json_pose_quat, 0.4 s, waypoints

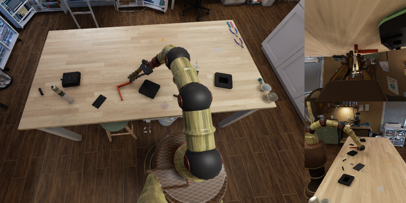R 665 294 48, -28 86 -42, -95 -30 0, 12. Base. Camera 43 187 954, 41 -4 -91, -9 -100 0
{"arm": {"position": [0.665, 0.294, 0.048], "rotation": [0.317, -0.681, 0.497, 0.434], "gripper": 0.012}, "base": [0.000, 0.000, 0.000]}

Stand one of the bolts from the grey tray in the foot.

{"arm": {"position": [0.665, 0.293, 0.047], "rotation": [0.328, -0.669, 0.494, 0.448]}}
